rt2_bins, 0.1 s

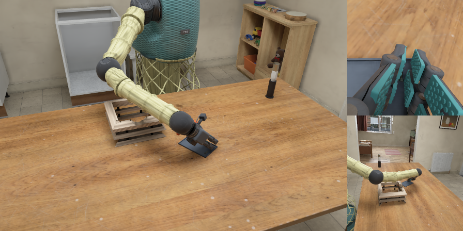R 889 -245 33, -7 70 -71, 100 10 0, 11. Base. Camera 1705 -862 816, -74 39 -54, 46 89 1

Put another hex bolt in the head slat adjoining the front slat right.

0 128 128 126 128 128 128 231 128 128 128
